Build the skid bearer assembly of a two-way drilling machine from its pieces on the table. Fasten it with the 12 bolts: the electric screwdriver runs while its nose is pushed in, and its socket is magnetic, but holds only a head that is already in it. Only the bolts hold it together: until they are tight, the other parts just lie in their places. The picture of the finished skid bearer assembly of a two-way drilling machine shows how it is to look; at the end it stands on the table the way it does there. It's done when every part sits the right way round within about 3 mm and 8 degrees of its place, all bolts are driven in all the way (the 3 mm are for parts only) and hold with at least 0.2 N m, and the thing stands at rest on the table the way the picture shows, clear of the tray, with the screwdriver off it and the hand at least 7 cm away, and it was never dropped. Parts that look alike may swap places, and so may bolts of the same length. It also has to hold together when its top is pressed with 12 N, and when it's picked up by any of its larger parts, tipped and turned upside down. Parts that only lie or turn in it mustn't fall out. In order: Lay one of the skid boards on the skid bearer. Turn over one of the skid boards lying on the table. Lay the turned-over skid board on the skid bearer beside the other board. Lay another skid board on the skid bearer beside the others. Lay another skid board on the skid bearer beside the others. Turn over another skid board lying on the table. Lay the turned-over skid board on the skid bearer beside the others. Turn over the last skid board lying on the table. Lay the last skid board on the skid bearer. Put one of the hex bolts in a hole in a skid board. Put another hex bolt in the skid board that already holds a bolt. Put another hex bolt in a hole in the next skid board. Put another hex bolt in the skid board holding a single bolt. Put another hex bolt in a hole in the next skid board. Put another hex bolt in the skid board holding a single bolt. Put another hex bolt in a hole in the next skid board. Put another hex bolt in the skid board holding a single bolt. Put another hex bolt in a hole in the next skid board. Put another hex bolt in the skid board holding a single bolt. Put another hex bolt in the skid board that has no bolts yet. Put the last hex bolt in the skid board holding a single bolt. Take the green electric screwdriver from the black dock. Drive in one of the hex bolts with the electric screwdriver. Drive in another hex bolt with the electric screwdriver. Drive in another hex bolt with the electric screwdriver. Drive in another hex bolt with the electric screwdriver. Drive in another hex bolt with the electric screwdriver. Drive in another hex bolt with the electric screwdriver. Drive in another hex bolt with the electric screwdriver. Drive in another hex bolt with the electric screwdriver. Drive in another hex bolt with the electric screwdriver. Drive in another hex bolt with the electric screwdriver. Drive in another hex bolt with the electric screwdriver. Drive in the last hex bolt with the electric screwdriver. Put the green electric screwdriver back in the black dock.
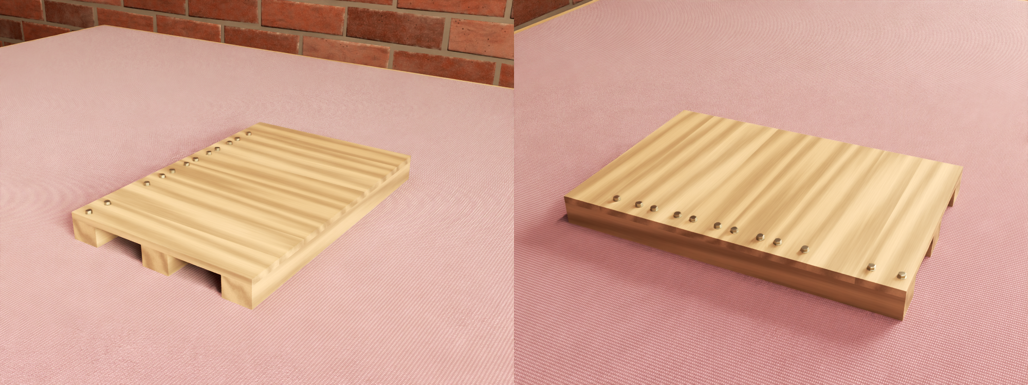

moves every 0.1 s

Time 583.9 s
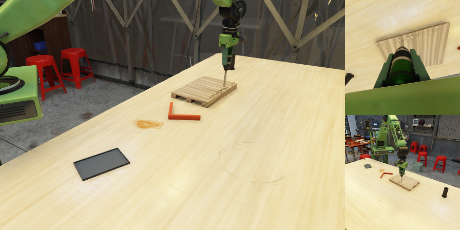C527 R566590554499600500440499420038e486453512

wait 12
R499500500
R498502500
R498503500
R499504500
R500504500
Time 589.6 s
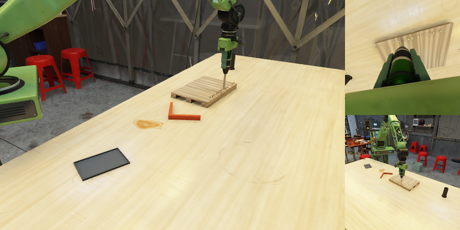C527 R566595554500600500440500420038e487455513

hold
R500504500
hold
hold
R499504500
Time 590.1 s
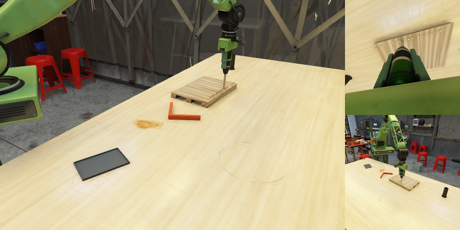C527 R566595554499600500440500420038e487456513

hold
hold
hold
hold
R499504500
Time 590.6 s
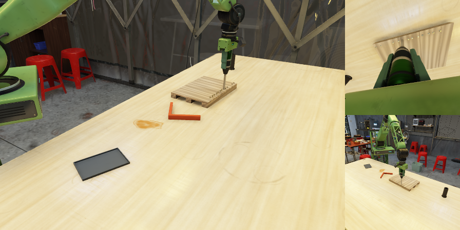C527 R566595554499600500440500420038e487456513

hold
hold
hold
hold
R499505499
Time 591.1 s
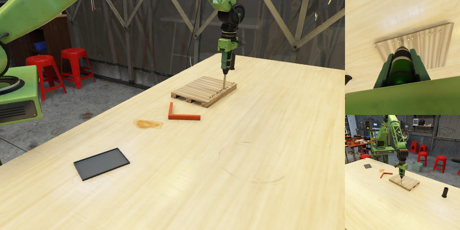C527 R566595554500600501440500420038e487456513

R500504500
hold
R499504500
hold
hold
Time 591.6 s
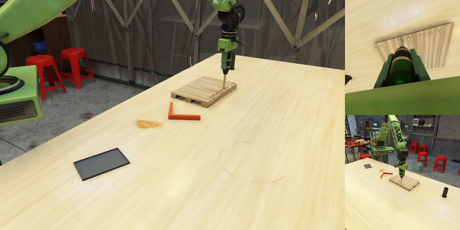C527 R566595554499600500440500420038e487456513

hold
hold
hold
hold
hold
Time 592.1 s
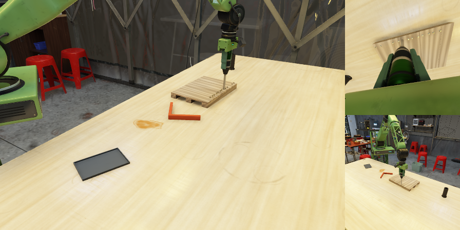C527 R566595554500600500440500420038e487456513

hold
hold
hold
hold
hold
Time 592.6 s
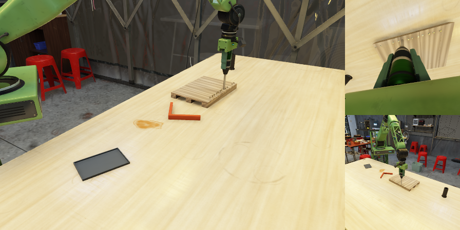C527 R566595554499600501440500420038e487455513

hold
hold
hold
hold
hold
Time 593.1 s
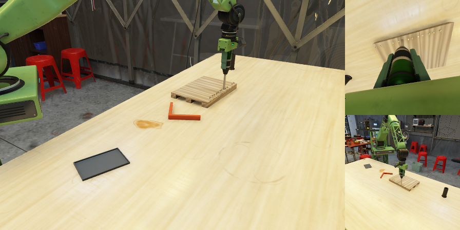C527 R566595554499600500440500420038e488456513

hold
hold
hold
hold
hold
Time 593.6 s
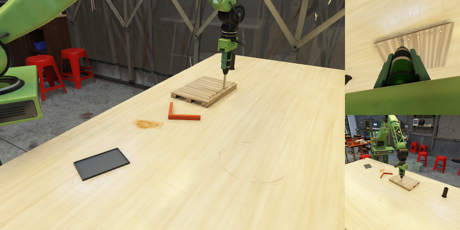C527 R566595554499600500440500420038e488456513

hold
hold
hold
hold
R500502500
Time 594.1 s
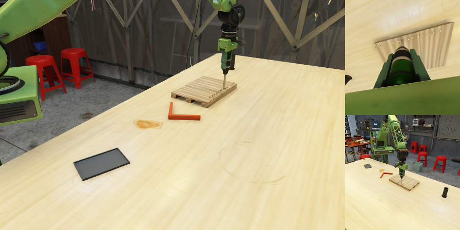C527 R566595554499600500440500420038e488456513

R500484500
R501463500
R496468493
R490492485
R491513486
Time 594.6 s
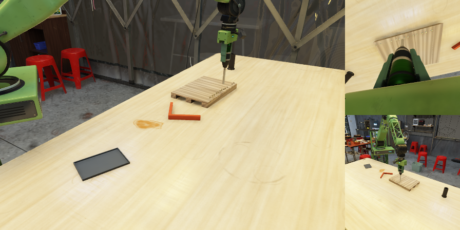C527 R563587550499600500440499420038e484449510

R495515493
R498509498
hold
R500499500
hold
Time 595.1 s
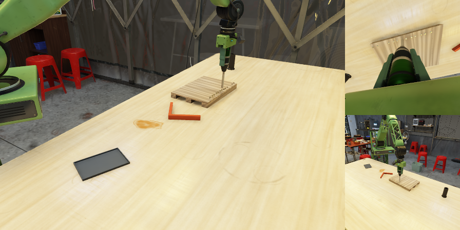C527 R563590549499600500440499420038e485450510

hold
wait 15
R499500500
R499502501
R499502501
R499502500
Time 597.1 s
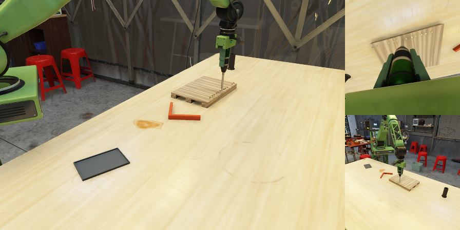C527 R562591549499600500440499420038e485450510

R499503500
R500503500
R500503500
R500503500
hold
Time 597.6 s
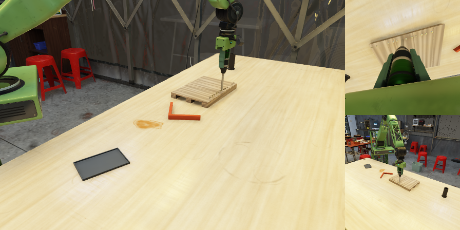C527 R562593549499600500440499420038e485451510

hold
hold
R500503500
hold
R500503499
R500503500
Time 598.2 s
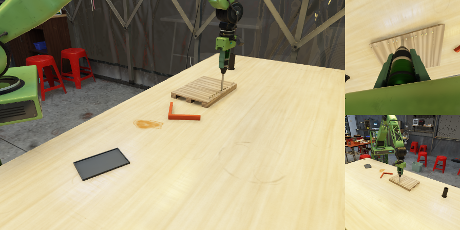C527 R562593549499600500440499420038e486451510

R500503500
R500504500
hold
hold
hold
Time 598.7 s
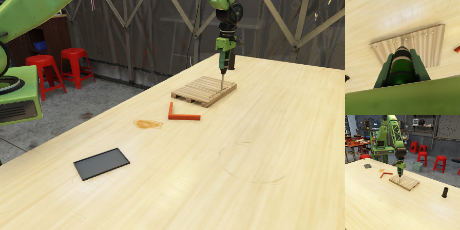C527 R562593549499600500440499420038e486452510

R500503500
hold
hold
R500503500
R500504500
